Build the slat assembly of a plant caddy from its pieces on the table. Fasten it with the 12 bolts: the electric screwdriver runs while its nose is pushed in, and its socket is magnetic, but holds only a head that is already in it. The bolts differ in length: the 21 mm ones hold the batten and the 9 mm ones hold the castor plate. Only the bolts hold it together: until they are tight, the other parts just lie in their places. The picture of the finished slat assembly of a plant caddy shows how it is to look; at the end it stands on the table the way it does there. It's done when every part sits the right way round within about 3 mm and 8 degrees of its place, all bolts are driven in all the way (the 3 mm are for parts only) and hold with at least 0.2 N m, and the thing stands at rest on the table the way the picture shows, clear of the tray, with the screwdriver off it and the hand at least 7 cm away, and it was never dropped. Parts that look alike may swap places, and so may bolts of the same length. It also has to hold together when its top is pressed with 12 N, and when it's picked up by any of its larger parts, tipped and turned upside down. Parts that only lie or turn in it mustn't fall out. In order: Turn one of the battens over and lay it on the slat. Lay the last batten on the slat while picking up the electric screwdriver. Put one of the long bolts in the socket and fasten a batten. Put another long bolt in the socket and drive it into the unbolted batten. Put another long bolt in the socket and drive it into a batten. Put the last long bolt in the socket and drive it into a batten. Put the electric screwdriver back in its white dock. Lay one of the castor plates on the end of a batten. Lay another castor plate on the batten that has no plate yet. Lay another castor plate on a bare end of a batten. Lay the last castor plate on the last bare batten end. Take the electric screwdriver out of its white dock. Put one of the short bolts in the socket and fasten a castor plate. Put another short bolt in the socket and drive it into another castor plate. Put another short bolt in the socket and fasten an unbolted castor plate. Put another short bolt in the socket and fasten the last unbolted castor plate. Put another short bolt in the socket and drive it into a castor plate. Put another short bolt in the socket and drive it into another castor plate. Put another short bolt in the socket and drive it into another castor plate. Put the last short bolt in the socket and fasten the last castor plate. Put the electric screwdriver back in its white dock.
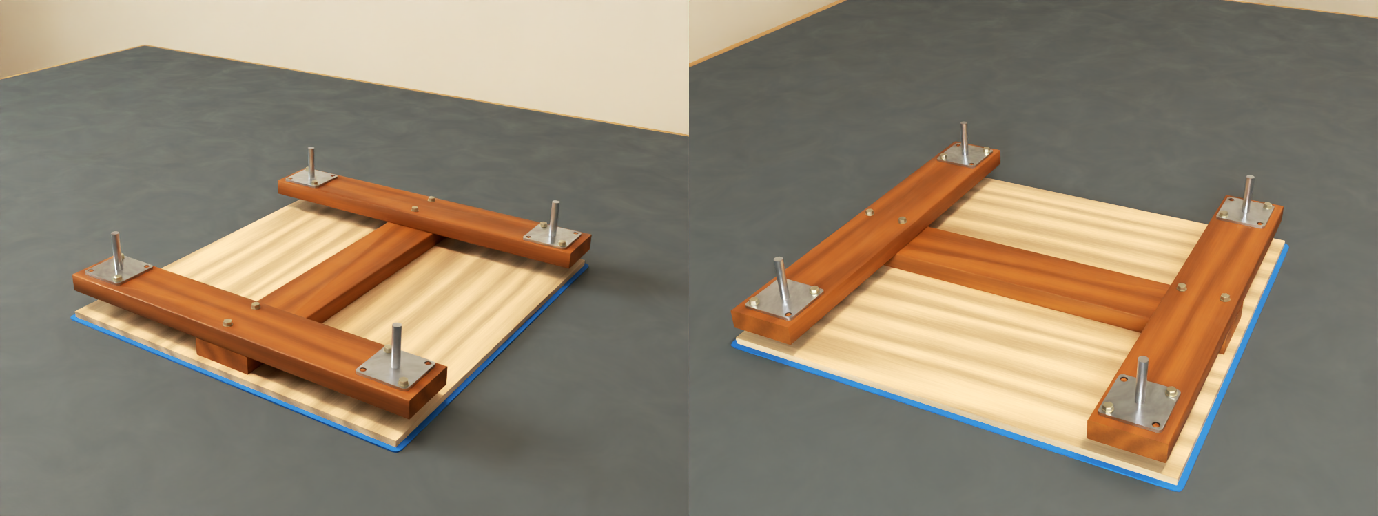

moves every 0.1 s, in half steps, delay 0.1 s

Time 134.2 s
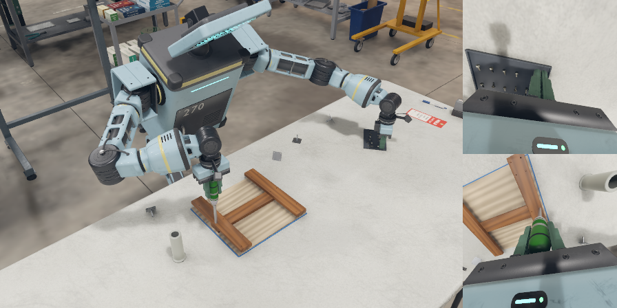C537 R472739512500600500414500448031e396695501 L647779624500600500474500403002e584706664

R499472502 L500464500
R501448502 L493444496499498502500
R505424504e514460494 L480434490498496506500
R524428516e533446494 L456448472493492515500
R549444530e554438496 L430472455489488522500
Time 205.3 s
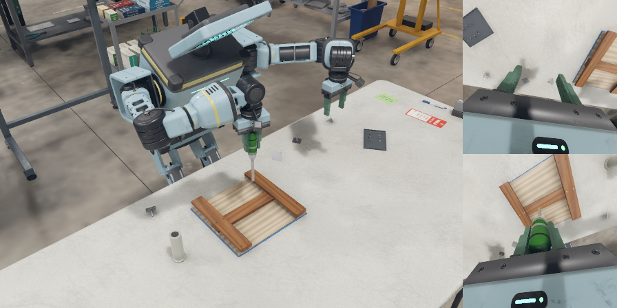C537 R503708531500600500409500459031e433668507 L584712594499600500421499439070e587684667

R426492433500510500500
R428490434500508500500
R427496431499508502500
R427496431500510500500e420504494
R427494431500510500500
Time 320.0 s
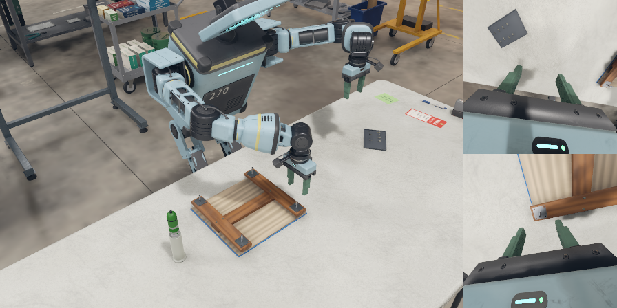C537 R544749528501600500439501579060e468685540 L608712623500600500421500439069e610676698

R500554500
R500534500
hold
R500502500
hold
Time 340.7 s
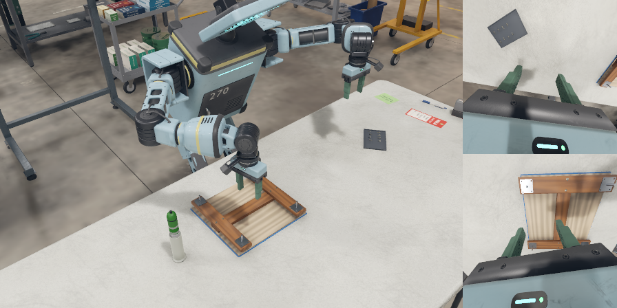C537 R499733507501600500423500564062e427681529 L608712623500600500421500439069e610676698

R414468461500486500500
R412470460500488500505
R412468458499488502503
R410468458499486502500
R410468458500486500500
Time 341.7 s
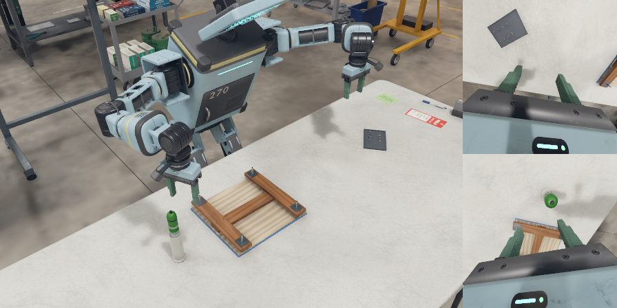C537 R450715484500600500409501542068e396676536 L608712623500600499421500439069e610676698

R439498473499492502500 Le501506498
R471518485
R490538497501498502505
hold
R502504501500500500497
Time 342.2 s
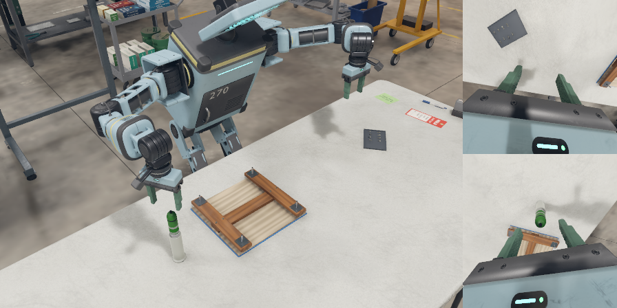C537 R439717479500600500407500537073e392677538 L608712623500600500421500439069e610677698

hold
hold
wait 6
R500500500500500500494
R501510504
R505528512500500500490
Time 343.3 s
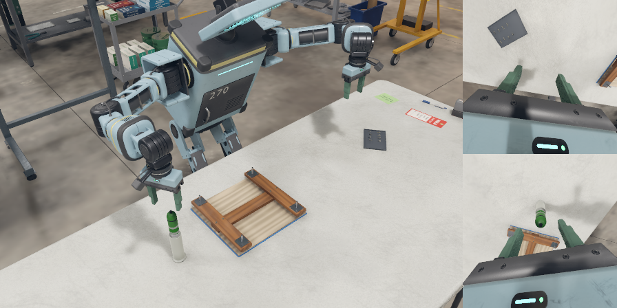C537 R440718479500600500407500537066e392677538 L608712623500600500421500439069e610676698

R506550514e488508507
R507570512500502500495
R506580508
R503586505500500500497
R502570501
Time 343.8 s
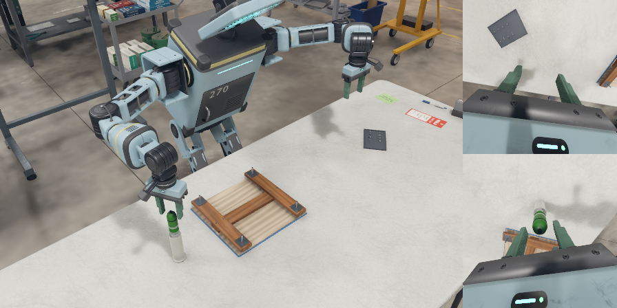C537 R441733482500600500408499538051e389680539 L608713623500600500421500439069e610676698

R500554500
R500530500
R500512500
hold
hold
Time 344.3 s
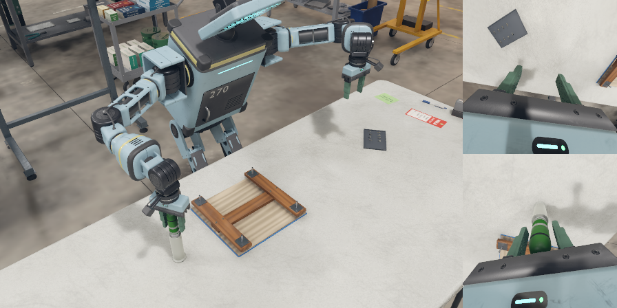C537 R441745482500600500407500538048e389684539 L608712623500600500421500439069e610676698

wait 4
R500500500500500500460
R500500500500500500460
R500500500500500500461
hold
hold
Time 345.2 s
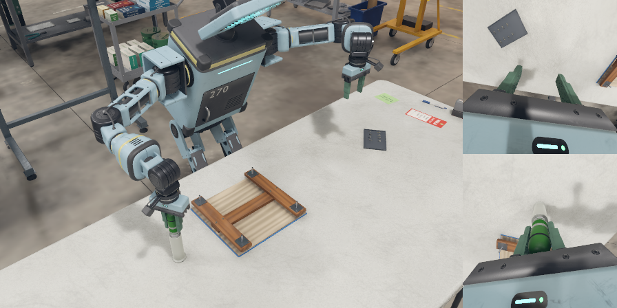C537 R441745482500600500407500538031e389684539 L608712623500600500421500439069e610676698

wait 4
R501496498
R501478498
R501454498
R499428502
R499412502
R500404500
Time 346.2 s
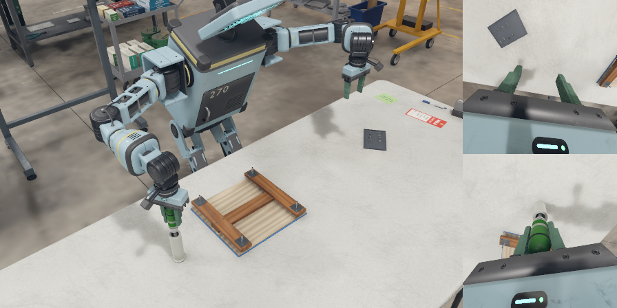C537 R441738482500600500407500538031e389682539 L608712623500600500421500439069e610676698

R502404501
R506410506500494500500
R516422517500486500500
R534446538500470500500
R551466558500452500500e504484499
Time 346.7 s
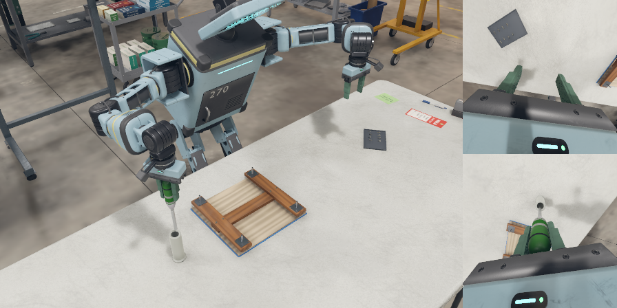C537 R443712484500600500406500533031e391676538 L608712623500600500421500439069e610676698

R560476569500442500500
R564478572502440501500
R566484572502440501500
R566480571500442500500
R562480569500442500500
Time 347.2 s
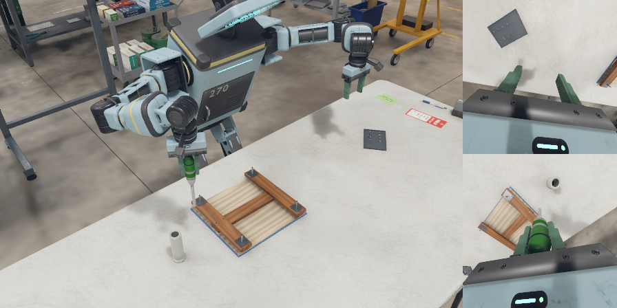C537 R459705502500600500402500482031e394673537 L608713623500600500421500439069e610675698

R559480566502446501500e531486489
R548484555502456501500
R536488538500468500500
R519492520501484498500
hold
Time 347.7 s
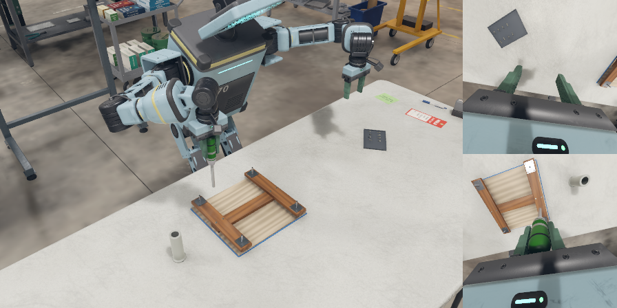C537 R473700518500600500420499440031e402670535 L608712623500600500421500439069e610675698

R498498499500500500500
hold
hold
hold
hold
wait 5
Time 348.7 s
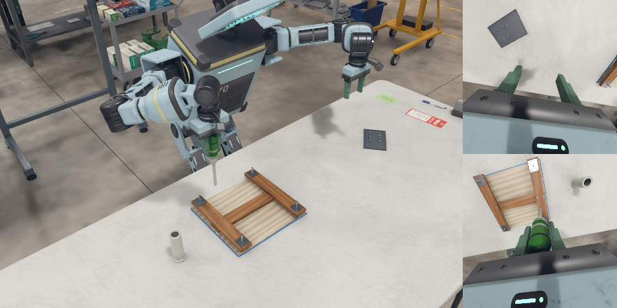C537 R473700519500600500421500439031e402670534 L608712623500600500421500439069e610675698

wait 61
B497499500
B488498500
B479497500
B478496500
B487498500
hold
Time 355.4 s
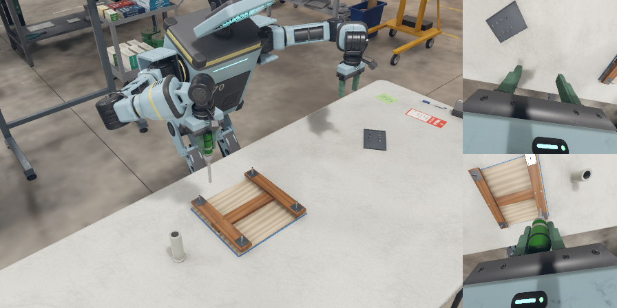C537 R468700524500600500421500439031e397670539 L602712628500600500421500439069e605675703

hold
R507502496
hold
hold
hold
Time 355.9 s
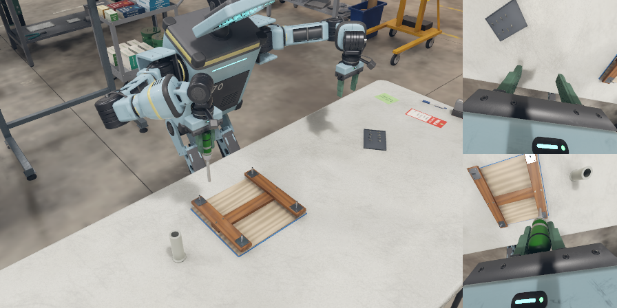C537 R468700524499600500421500439031e397670540 L602713628500600500421500439069e604676704

hold
hold
hold
L499500502500500500505
L510508503500496500500
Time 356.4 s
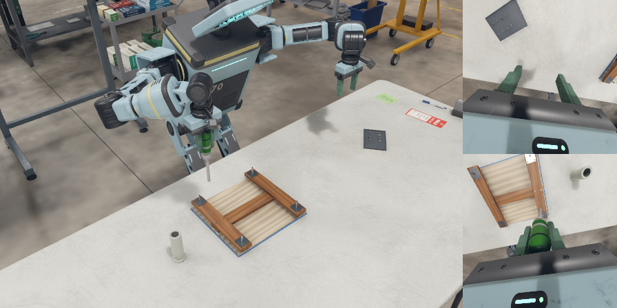C537 R468700524500600500421500439031e397670540 L602712628500600500421500439069e604675704

L527522508500488500508
L546536514500478500500
L561548519500470500508
L571554520500466500500
L576558519500466500509
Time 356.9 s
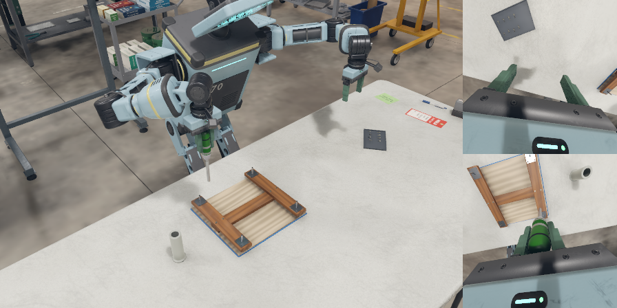C537 R468700524500600500421500439031e397670540 L611720631500600500431500428090e604678707

L576560519500466500500
L575560521501464498508
L575558521499464498500
L575558521499464498503e501510496
L561564519500470500500
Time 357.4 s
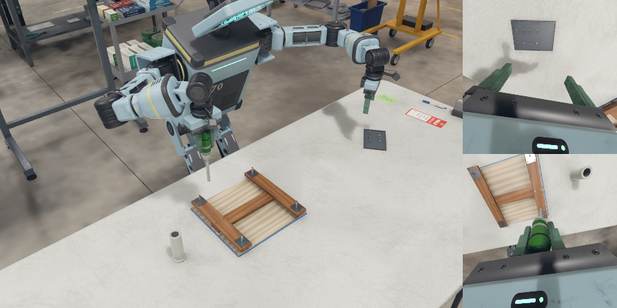C537 R468700524500600500421500439031e397670540 L632736637500600500459500409107e604684709

L539572510500482500500
L520570504501492498500
L508560502
L502538501
L500516500498500499500
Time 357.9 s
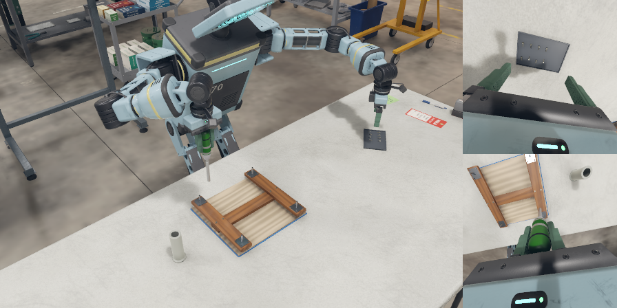C537 R468700524500600500421500439031e397671540 L642754640500600501474501403110e604689706

hold
hold
hold
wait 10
L500500500500500500473
L500512506
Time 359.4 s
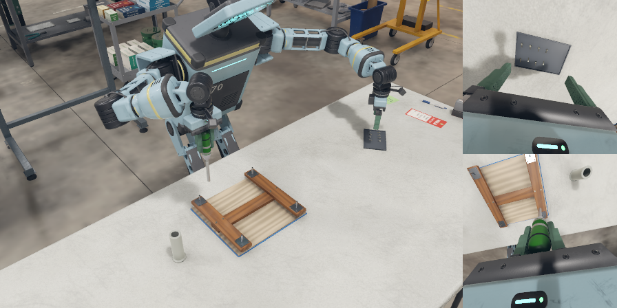C537 R468700524500600500421500439031e397671540 L642756640500600500474500403110e604690706

L504532516500500500460
L508554523500500500460
L510568530500498500460
L508566530500498500460
L506552523500500500460e497510503
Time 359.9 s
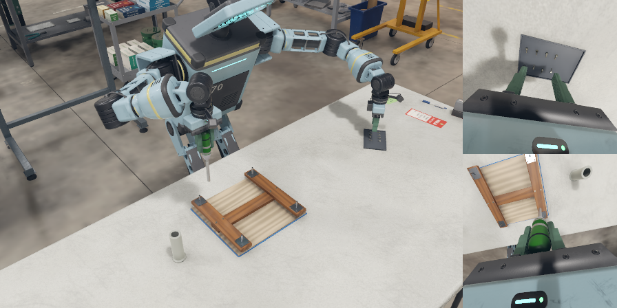C537 R468700524500600500421500439031e397671540 L643769645500600500475500403044e603693708

L504530514500500500473
L501512504
hold
hold
hold
hold
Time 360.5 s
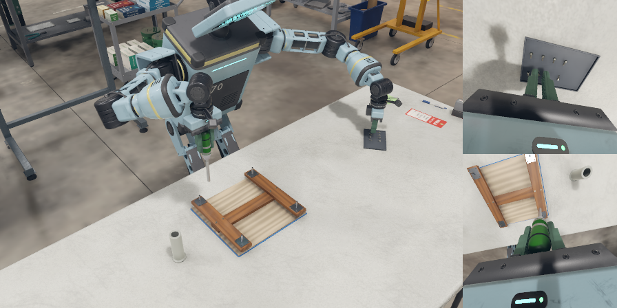C537 R468700524500600500421500439031e397671540 L644774648500600500475500403010e603695708

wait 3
L499504502
L499508502
L502512501
L502512501
L500510500
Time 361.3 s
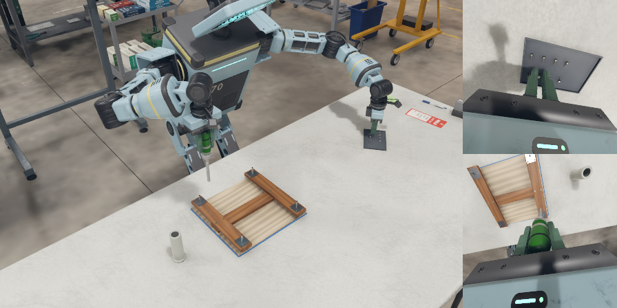C537 R468700524500600500421500439031e397671540 L644776648500600500475500403010e603695708

L500508500
L500510500
L500512500
L500512500
L500508500
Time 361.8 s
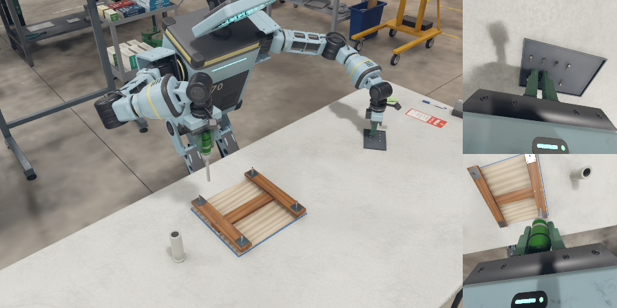C537 R468700524500600500421500439031e397671540 L644779648500600500475500403010e603697707

L500500500
hold
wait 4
L500500500500500500490
hold
hold
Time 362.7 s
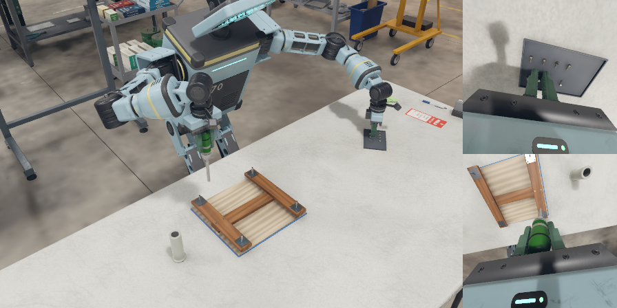C537 R468700524500600500421500439031e397671540 L644779648500600500475500403004e602697707

hold
hold
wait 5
R503498503 L500494500
R519500514 L500476500
R538500526500502500500 L498454499
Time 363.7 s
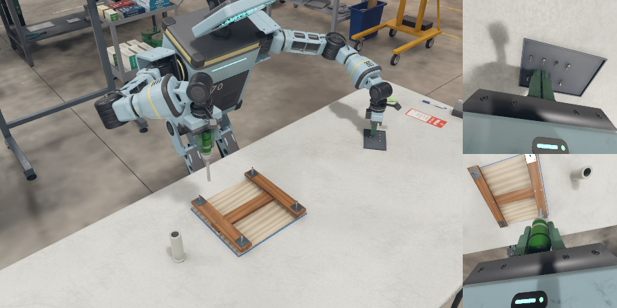C537 R468700525500600500421500439031e397671540 L644778648500600500475500403002e602697707

R557500540e540478491 L490440493499498504500
R568500550500502500500 L474438482496496507500
R575500555500504500500e564478490 L446456465490490518500
R577502555500504500500 L425478452487484527500
R581498556501504498500 L413486442486480531500
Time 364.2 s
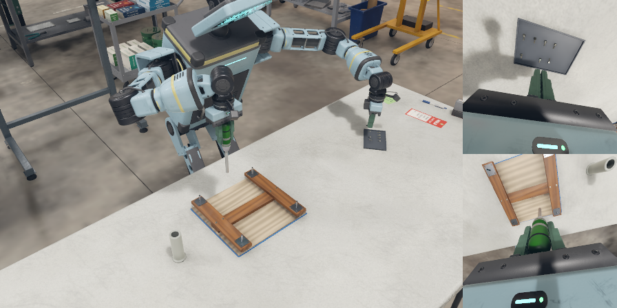C537 R486701537499600500419499441031e409666537 L635765642491599494481493402002e603692710

R581500556 L411486441486480531500
R579500556500504500500e580486504 L409486441488482532500
R581500556 L409486441488482532500
R579500556501504498500 L411486441488482532500
R577508555e581492515 L408494445491484535500
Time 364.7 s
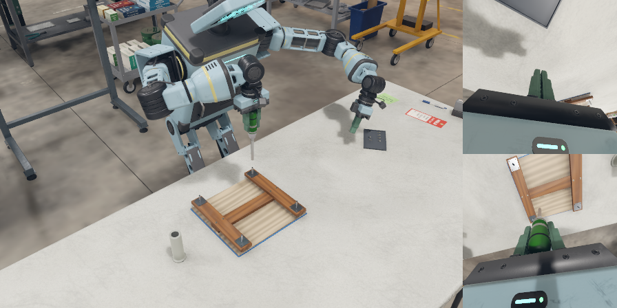C537 R508701553499600500417499444031e432662538 L611760626465591479503479402002e602693707

R577498555501502498500 L411482441491484535500e504520487
R575498556500504500500 L413482444491484535500
R579490558499504498500 L414474438491484535500
R579504556500504500500 L409486443495486536500
R578502553 L413482442493486536500
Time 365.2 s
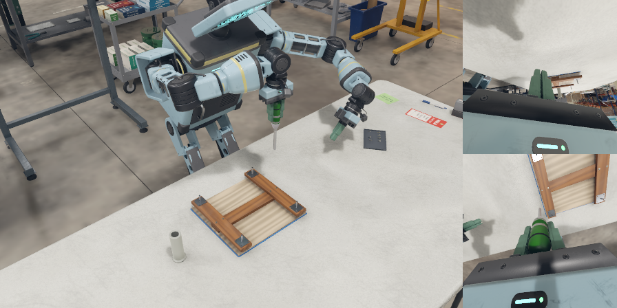C537 R529701569500600500415500447031e454660545 L587756609441573466526477406002e602699703

R567504548498502499500 L415484444495486536500e494524473
R542514532499502498500 L413484444497488537500
R519524514 L414482440497488537500
R505518504 L414482440497490537500
L415482443497492537500
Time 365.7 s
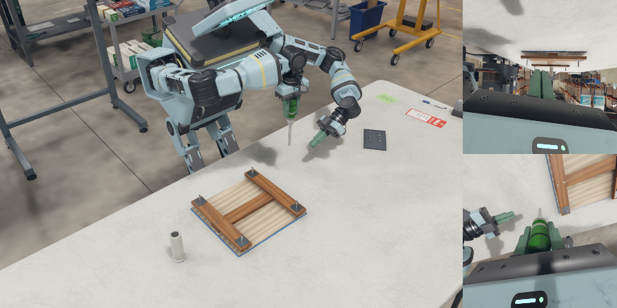C537 R541705578500600500414500448031e469661553 L563752593425549455543485411002e600708694

L418482446497492537500e481540459
L424482449498492535500
L436484457500494527500
L455488469500498521500
L477494487
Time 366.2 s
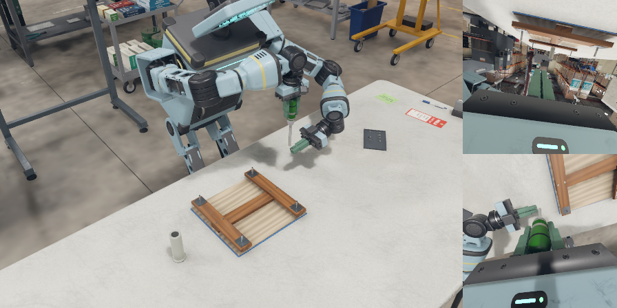C537 R542705578500600500414500448031e469662553 L543747579417524450551499414002e595719683

hold
L499500502
hold
hold
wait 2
R499504502500492500500
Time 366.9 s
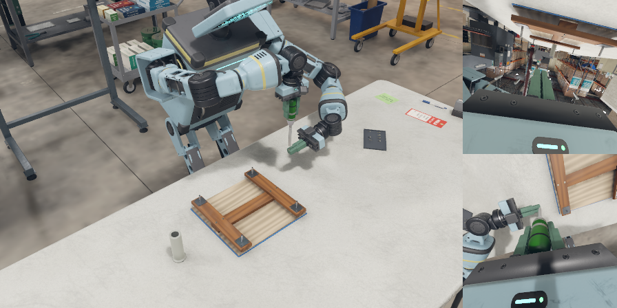C537 R542705578500600500414500448031e469662553 L541747578416521450551500414002e593721681

R499512504499478502500
R498514501499468502500
R500512500500466500500
R500508500500466500500
R499506502500466500500
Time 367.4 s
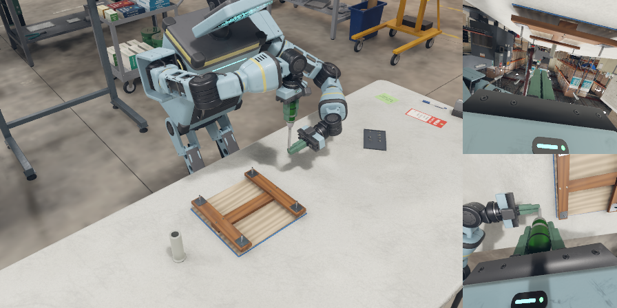C537 R541708578500600500425499434031e470664552 L541747578416521450551500414002e593721681

R499504502500466500500
R500502500500468500500
R500502500500476500500
hold
hold
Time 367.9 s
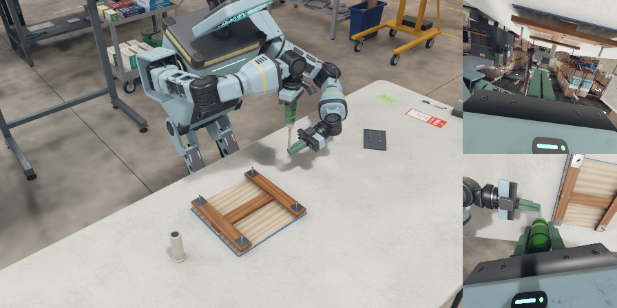C537 R541709578500600500450500413031e470666552 L541747578416521450551500414002e593720681

hold
hold
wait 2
R500502500500512500500
R500502500500542500500
R500500500500568500500
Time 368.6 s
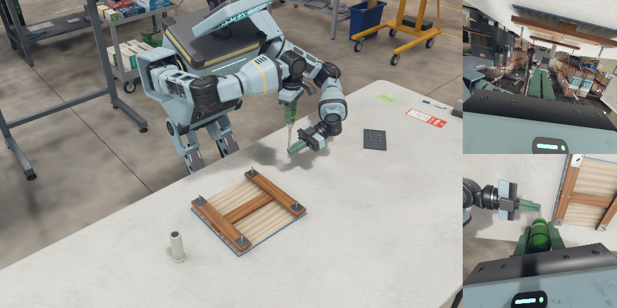C537 R541710578500600500444500417031e470666552 L541747578416521450551500414002e593720681

R500500500500578500500
R500502500500580500500
R500502500502580501500 L500498500499498502500
R500500500500580500500
R499498502500580500500
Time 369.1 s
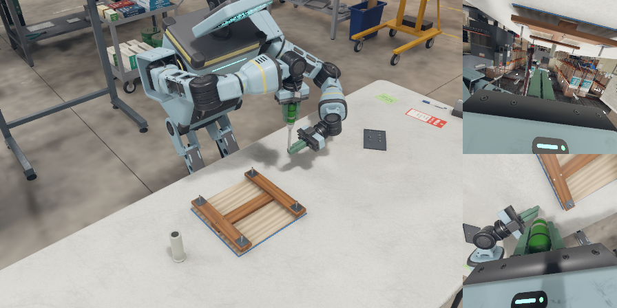C537 R541710578500600500403500476031e470664552 L541747578416521450551500414002e593721681

R498500501500580500500
R498502499500572500500
R498502499502542501500
R500502500502510501500
R499500502500480500500
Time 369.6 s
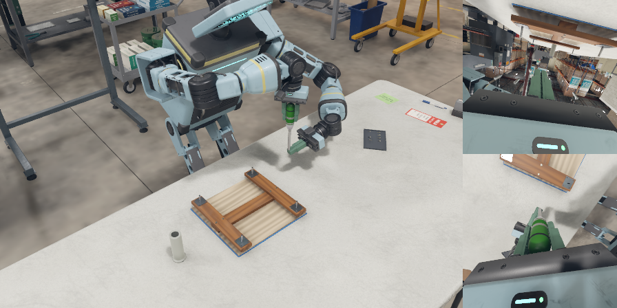C537 R541710578500600500405500532031e469663552 L541747578416521450552500414001e593721682

R499500502500466500500
R500500500502476501500
hold
hold
R499502502500500500500
